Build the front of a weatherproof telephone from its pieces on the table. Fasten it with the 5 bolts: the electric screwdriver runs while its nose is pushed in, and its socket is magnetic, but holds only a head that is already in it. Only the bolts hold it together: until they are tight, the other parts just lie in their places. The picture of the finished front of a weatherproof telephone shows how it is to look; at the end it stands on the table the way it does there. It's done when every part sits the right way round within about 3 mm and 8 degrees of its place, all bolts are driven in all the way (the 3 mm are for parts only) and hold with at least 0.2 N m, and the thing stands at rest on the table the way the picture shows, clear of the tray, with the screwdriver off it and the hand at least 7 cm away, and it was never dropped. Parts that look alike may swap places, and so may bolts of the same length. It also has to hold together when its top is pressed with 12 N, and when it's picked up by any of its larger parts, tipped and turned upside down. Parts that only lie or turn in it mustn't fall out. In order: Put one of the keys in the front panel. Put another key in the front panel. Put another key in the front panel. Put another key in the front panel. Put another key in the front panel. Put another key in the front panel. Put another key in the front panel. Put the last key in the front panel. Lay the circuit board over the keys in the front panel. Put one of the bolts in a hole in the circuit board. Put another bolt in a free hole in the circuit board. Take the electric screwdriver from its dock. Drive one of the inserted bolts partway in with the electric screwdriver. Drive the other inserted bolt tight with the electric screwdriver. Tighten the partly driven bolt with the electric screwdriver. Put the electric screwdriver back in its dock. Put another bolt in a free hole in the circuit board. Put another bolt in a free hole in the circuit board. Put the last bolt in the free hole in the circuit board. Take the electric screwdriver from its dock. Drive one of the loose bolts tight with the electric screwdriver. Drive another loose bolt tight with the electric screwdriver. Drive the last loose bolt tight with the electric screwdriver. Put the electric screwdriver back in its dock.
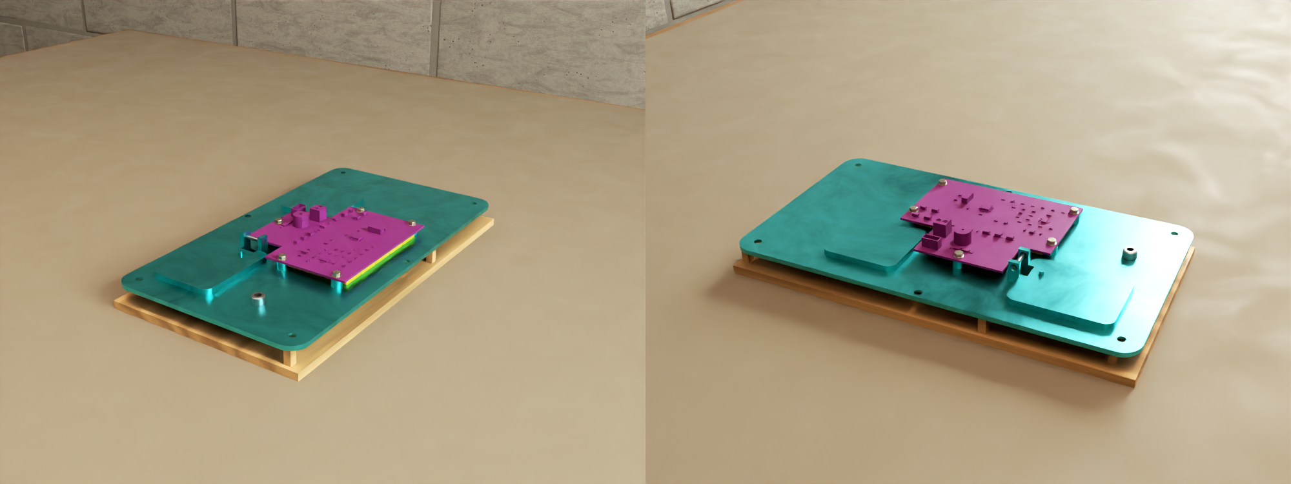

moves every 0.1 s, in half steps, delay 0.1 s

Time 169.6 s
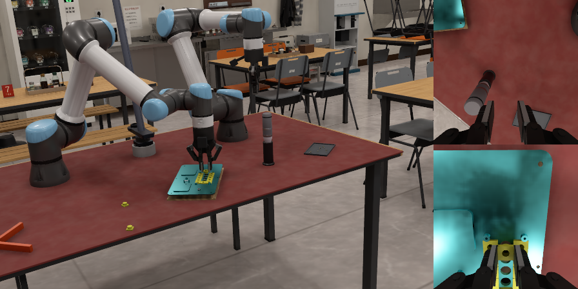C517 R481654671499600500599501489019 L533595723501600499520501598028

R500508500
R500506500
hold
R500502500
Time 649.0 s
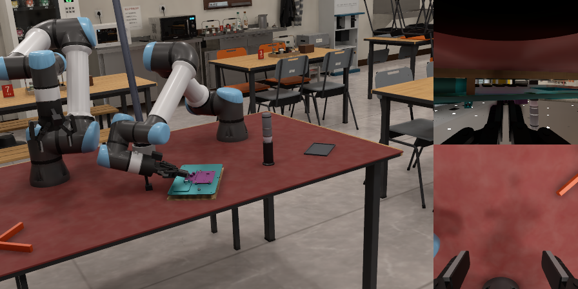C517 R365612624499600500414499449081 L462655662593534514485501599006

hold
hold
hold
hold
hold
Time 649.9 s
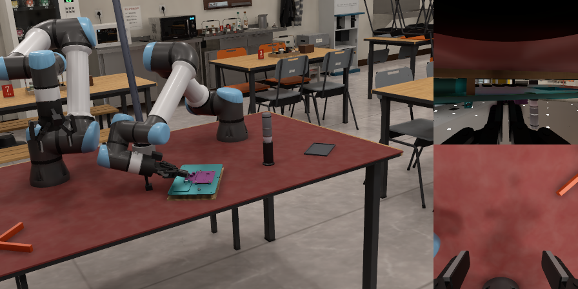C517 R365612624499600500414499449081 L462655662593534514484501599006

hold
hold
hold
hold
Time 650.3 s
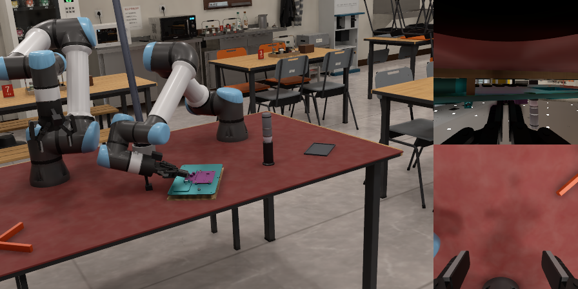C517 R365612624499600500414499449081 L462655662593534514484501599006

hold
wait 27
L500500500500500500514
L500500500500500500504
hold
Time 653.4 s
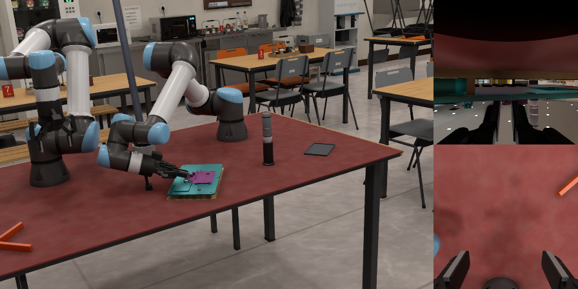C517 R365612624499600500414499449081 L462655662593534514484501599021

hold
hold
L498496499
L496492499
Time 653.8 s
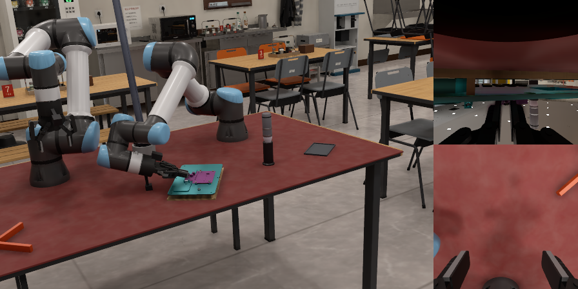C517 R365612624499600500414499449081 L462655662593534514484501599010

L493488500
L493478500500500500504
L497458500499500502500
L502438504498500506503
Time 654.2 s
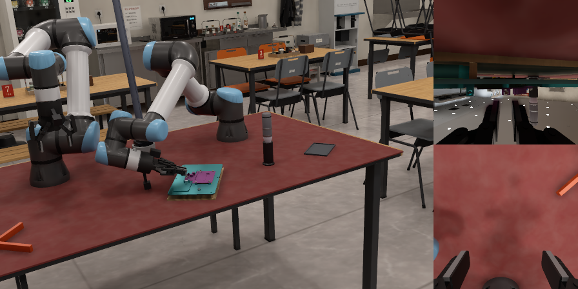C517 R365612624499600500414499449081 L461651662593534514484501599014

L514418508494498515500
L525406513488494523508
L528396516487494528500
L530396517489494529507
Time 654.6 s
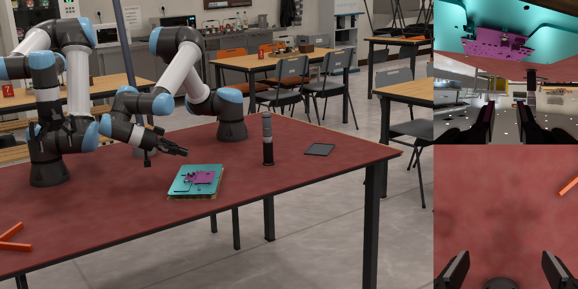C517 R365612624499600500414499449081 L465632664587546514482505598026

L531398518488494531500
L536406522488494531508
L549414528486494532500
L566432536488492533505
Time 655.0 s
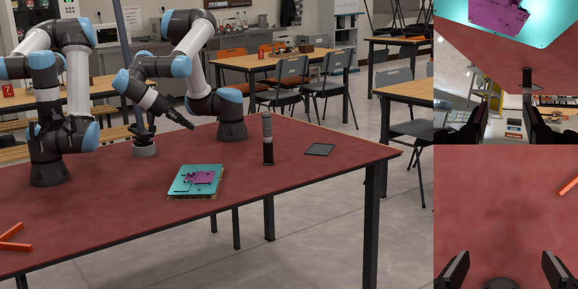C517 R365612624499600500414499449081 L472610669574566512476509597042

L576454541488492533500
L584474544488492533504
L591488549489492532500
L592498550492492529505
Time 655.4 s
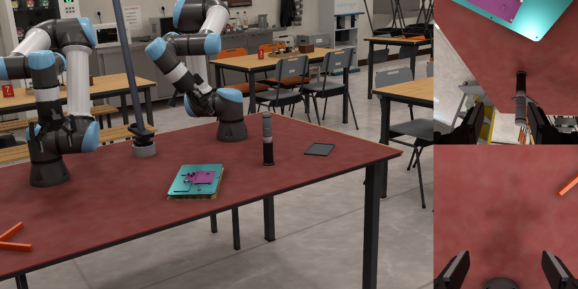C517 R365612624499600500414500449081 L490602678554584509468511594051

L597502551492490529500
L598504549490490530504
L598502549492492529500
L593500548492492529503
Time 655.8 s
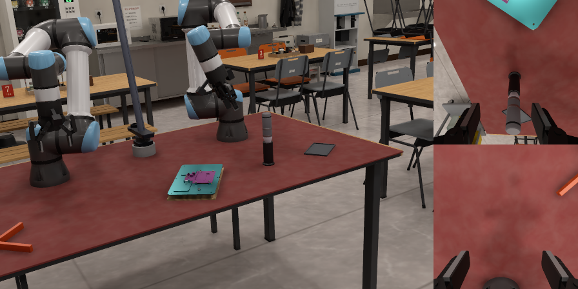C517 R365612624499600500414500449081 L511602689533594506460509591060

L592500550492492529500
L592502550492492529500
L587502547493490527500
L579502541495492524500
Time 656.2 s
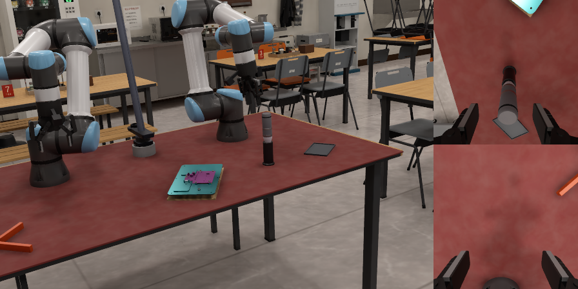C517 R365612624499600500414499449081 L532603700512599501453505588063

L553512529498494516500
L530522517500496510504
L511522505
L503516502
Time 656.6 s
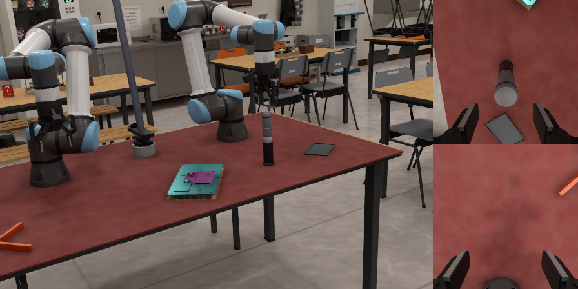C517 R365612624499600500414499449081 L542606705500600499449500586068

L500508500501500498497
hold
hold
hold
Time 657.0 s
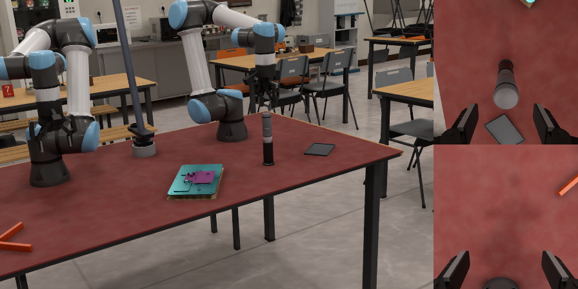C517 R365612624499600500414499449081 L542607705500600500449500586064

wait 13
L498510499
L496530499
L494548498500500500494
L496558499
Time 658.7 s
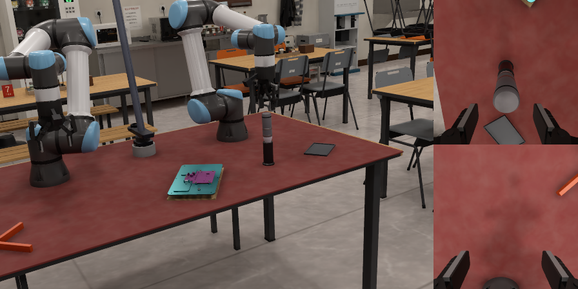C517 R365612624499600500414499449081 L542610705500600500449500586064

L497554500498500499490
L500542500
L502526501
L502520501
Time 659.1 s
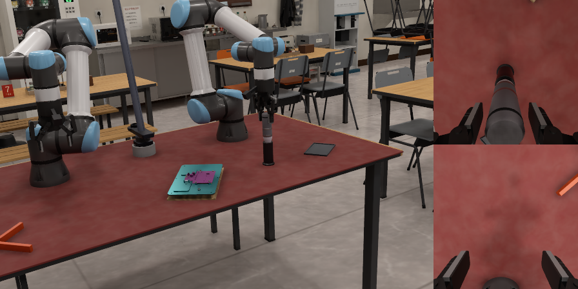C517 R365612624499600500414499449081 L541622705501600500449500586054

L501512498
hold
hold
hold
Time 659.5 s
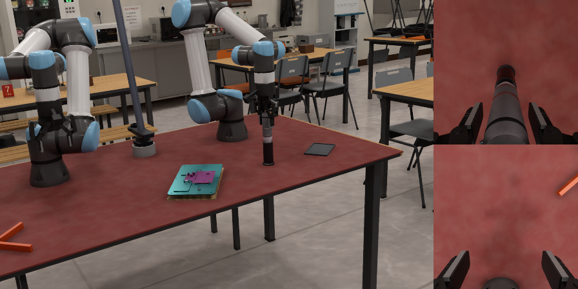C517 R365612624499600500414499449081 L541624705501600500449501586054

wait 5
L500500500500500500460
L500500500500500500460
L500500500500500500460
L500500500500500500464
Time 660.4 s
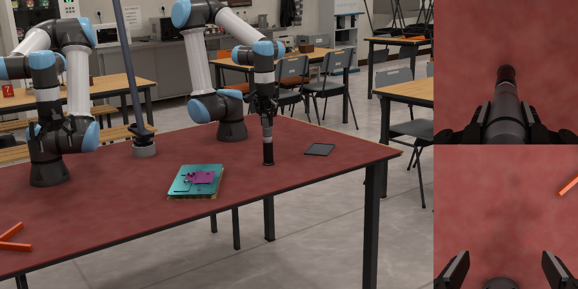C517 R365612624499600500414499449081 L541624705501600500449501586036

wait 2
L500486500
L498462499
L500434497
L502408497
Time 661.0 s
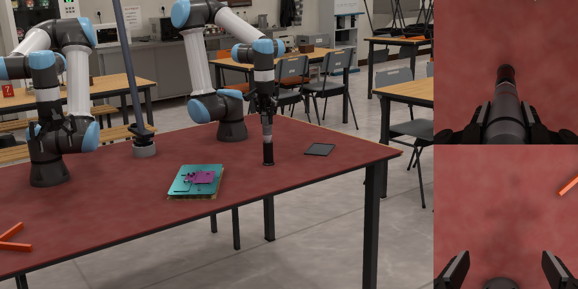C517 R365612624499600500414499449081 L541621705501600500449501586036

L500396497
L495394494
L477420478
L451460452
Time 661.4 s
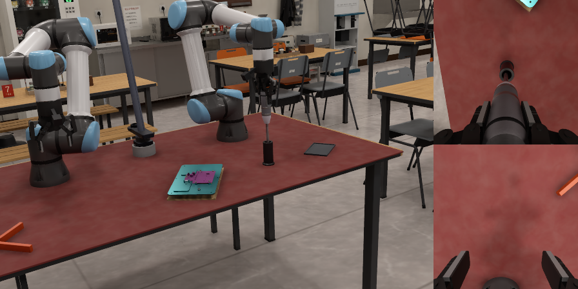C517 R365612624499600500414499449081 L540601704501600499449501586036

L432494433502500501500
L427508427
L430514426
L428516425
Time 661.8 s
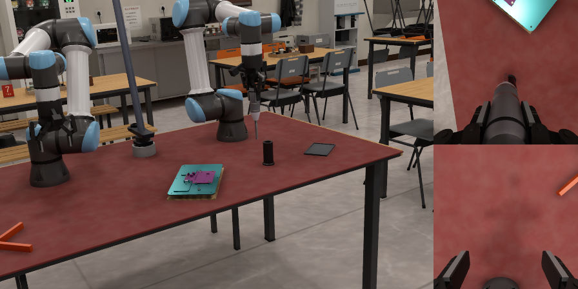C517 R365612624499600500414499449081 L528597691501600501449500586036

L426518426
L426516426
L427516427
L427516427
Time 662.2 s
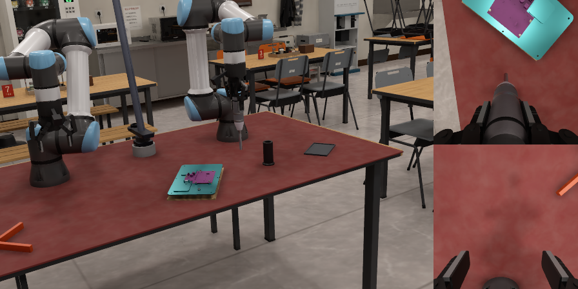C517 R365612624499600500414499449081 L512601675501600500449500586036

L427516427
L429516428
L430516429
L434514434
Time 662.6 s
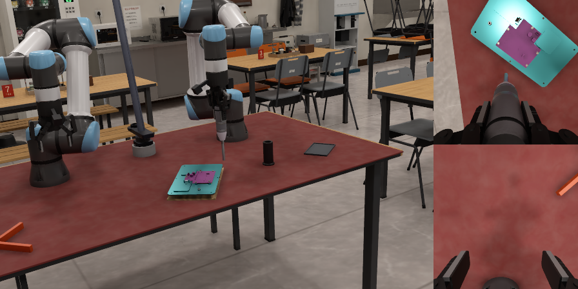C517 R365612624499600500414499449081 L495605659501600500449500586036

L445518447
L468524466
L486526482
L497520490
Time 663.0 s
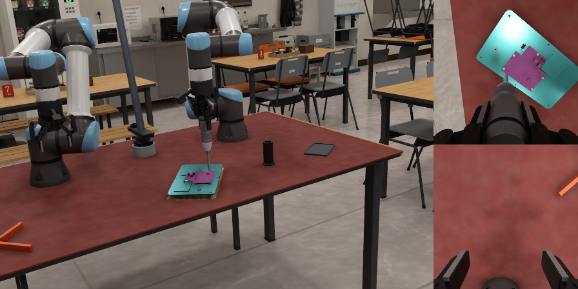C517 R365612624499600500414499449081 L484609648501600500449500586036

L501512498
hold
hold
hold
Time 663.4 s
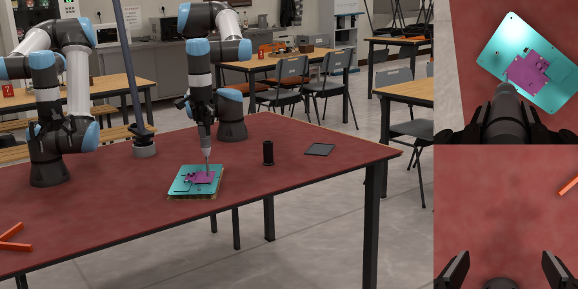C517 R365612624499600500414499449081 L483613647500600499449501586036

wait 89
L500500500
L500506500
L501508498
L501508498
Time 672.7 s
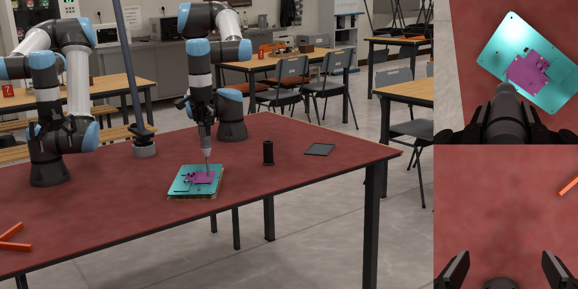C517 R365612624499600500414499449081 L484614647500600499449501586036

L502508501
L502510501
L500508500
L500506500
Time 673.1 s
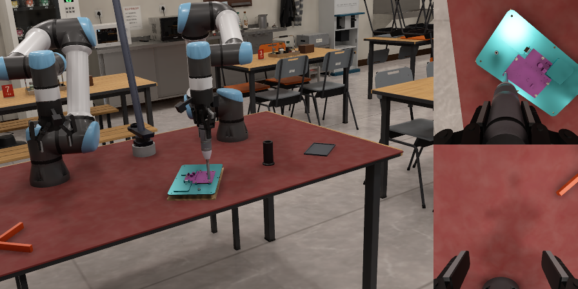C517 R365612624499600500414499449081 L484616647500600499449501586036

L500504500
L500502500
L500498500
hold
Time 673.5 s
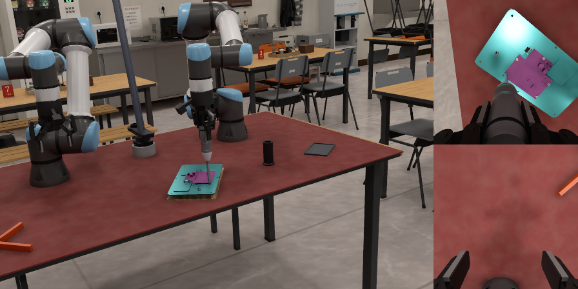C517 R365612624499600500414499449081 L484617647500600499449501586036

hold
hold
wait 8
L501498498
hold
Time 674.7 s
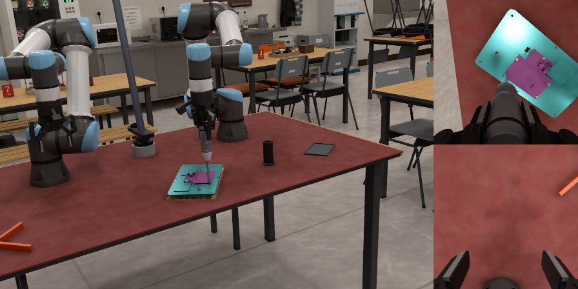C517 R365612624499600500414499449081 L484617647500600499449501586036

L502500497
L504500498
hold
hold
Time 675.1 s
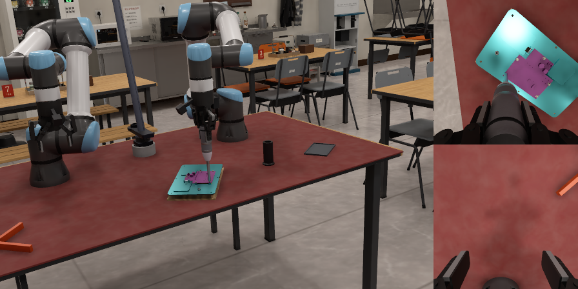C517 R365612624499600500414499449081 L484617647500600500449500586036

L500500500
L499500502
L499502502
L499504502
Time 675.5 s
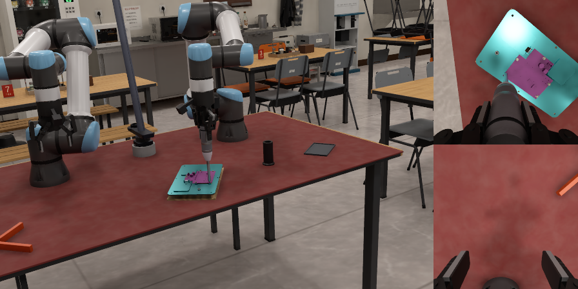C517 R365612624499600500414499449081 L484617647500600500449500586036

L500506500
L500508500
L500508500
L500508500
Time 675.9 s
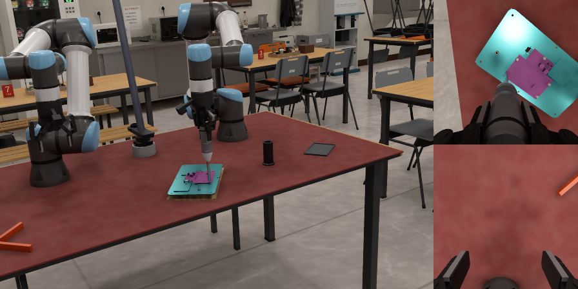C517 R365612624499600500414499449081 L484617647500600500449500586036

L500508500
hold
hold
L500506500
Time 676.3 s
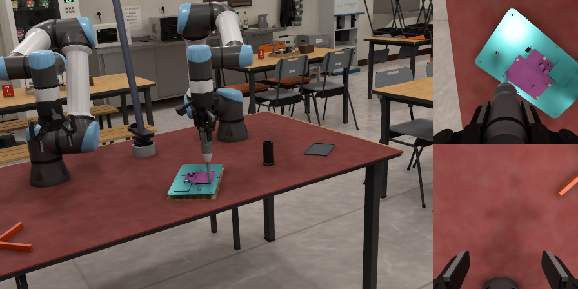C517 R365612624499600500414499449081 L484618647500600500449500586036

hold
hold
hold
L500506500
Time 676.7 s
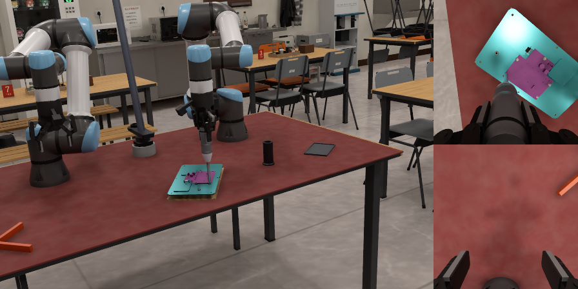C517 R365612624499600500414499449081 L484618647500600500449500586036

hold
L500508500
hold
hold
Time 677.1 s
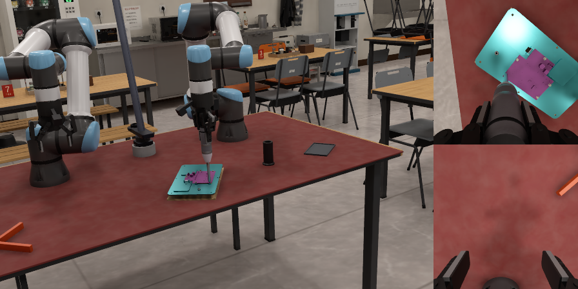C517 R365612624499600500414499449081 L484618647500600500449500586036

hold
hold
hold
hold
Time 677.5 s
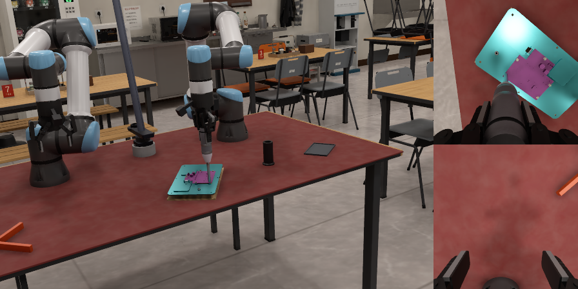C517 R365612624499600500414499449081 L484618647500600500449500586036

L502508501
hold
hold
hold
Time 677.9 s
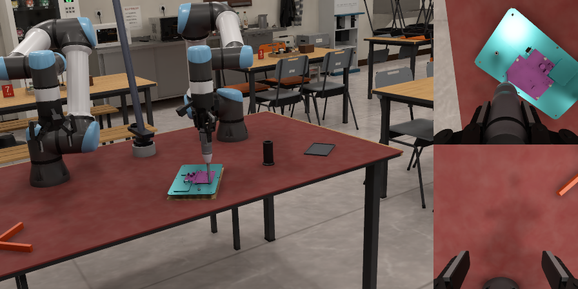C517 R365612624499600500414499449081 L484619647500600499449501586036

hold
L500506500
L500508500
hold
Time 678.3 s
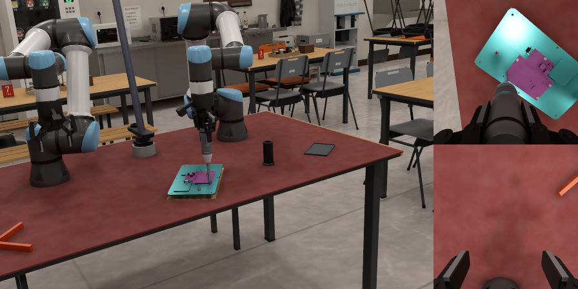C517 R365612624499600500414499449081 L484619647500600499449501586036

hold
hold
hold
hold
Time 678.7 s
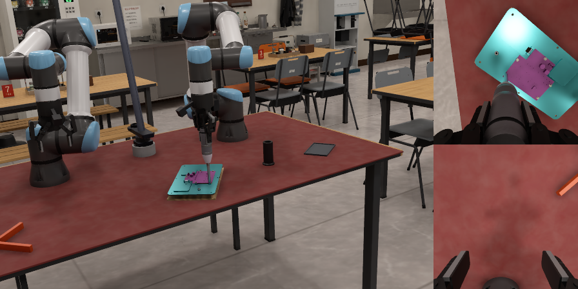C517 R365612624499600500414499449081 L484619647500600499449501586036

hold
hold
hold
L500506500
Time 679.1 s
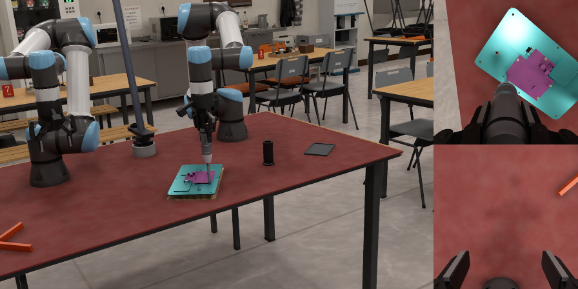C517 R365612624499600500414499449081 L484619647500600499449501586036

hold
hold
hold
hold
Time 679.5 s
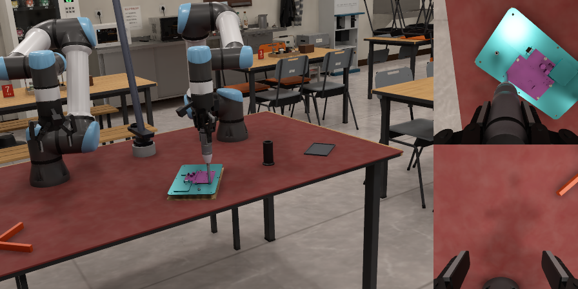C517 R365612624499600500414499449081 L484619647500600499449501586036

L500508500
hold
hold
hold
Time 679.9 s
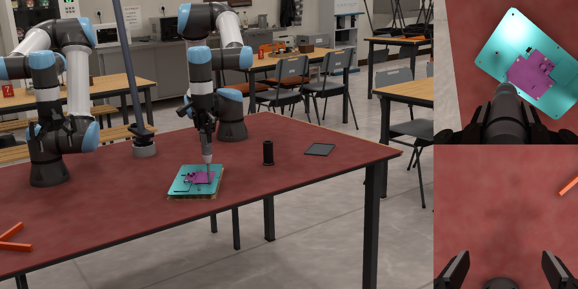C517 R365612624499600500414499449081 L484619647500600499449501586036

hold
hold
hold
hold
hold
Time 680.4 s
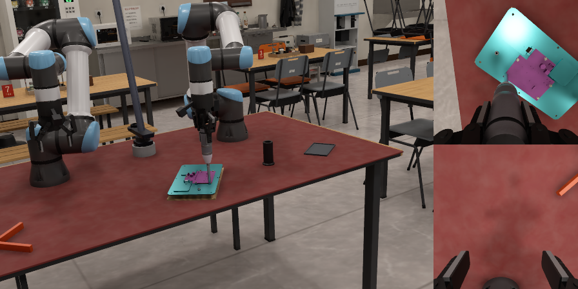C517 R365612624499600500414499449081 L484619647500600499449501586036

hold
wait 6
L503506500
L502506501
L500506503
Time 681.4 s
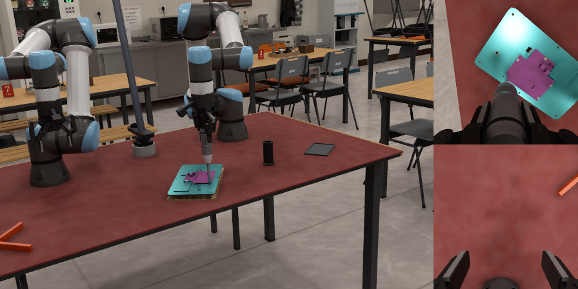C517 R365612624499600500414499449081 L484619647500600500449500586036

L496506502
hold
L498508499
L501508498
